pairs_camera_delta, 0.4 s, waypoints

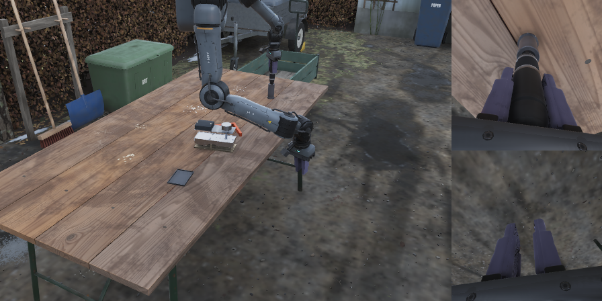R 306 75 1692, 11 80 59, -73 -33 59, 20. L 284 -486 2535, 0 88 48, -37 -44 82, 33. Base. Camera 975, 0 -88 -48

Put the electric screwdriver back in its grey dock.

R: position x=+0 y=+0 z=+0 | L: position x=-1 y=+9 z=+5 rotation rx=+0.1 ry=-0.1 rz=+0.0 grip=-33 | base forward=+0 left=+0 turn_left=+0.0
